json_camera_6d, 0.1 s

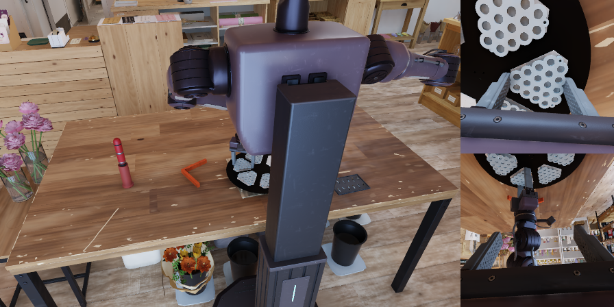R 252 -150 1254, -75 61 26, 19 56 -80, 100. L 58 44 1397, 2 81 58, -96 -14 23, 74. Base. Camera 1644, -1 -82 -58
{"right": {"position": [0.252, -0.150, 1.254], "rotation": [0.636, 0.554, 0.536, 0.187, 0.564, -0.804], "gripper": 0.100}, "left": {"position": [0.058, 0.044, 1.397], "rotation": [-0.268, 0.565, -0.781, -0.963, -0.143, 0.228], "gripper": 0.074}, "base": [0.000, 0.000, 0.000]}

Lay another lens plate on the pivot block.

{"right": {"position": [0.252, -0.150, 1.254], "rotation": [0.637, 0.553, 0.536, 0.187, 0.564, -0.804], "gripper": 0.100}, "left": {"position": [0.057, 0.047, 1.398], "rotation": [-0.268, 0.565, -0.781, -0.963, -0.143, 0.227], "gripper": 0.088}, "base": [0.000, 0.000, 0.000]}
